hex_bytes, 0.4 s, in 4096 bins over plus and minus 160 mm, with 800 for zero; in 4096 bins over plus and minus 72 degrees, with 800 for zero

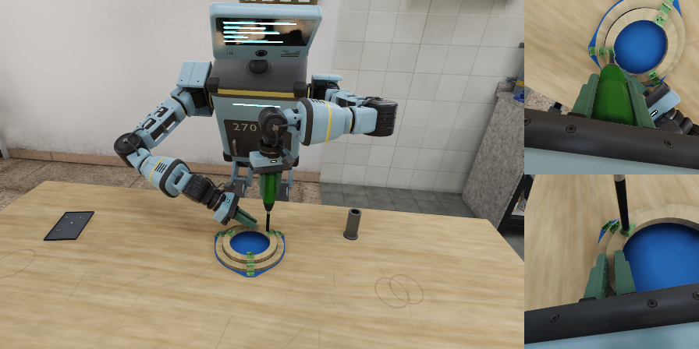R -17 616 818, 84 54 -10, -12 0 -99, 10. L 33 474 785, 0 100 0, -96 0 -29, 33. Base. Camera 656, 1 47 88, 100 -2 0

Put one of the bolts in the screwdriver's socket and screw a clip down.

7FB7FB800800800800E937D9805806800800800FEE800800800
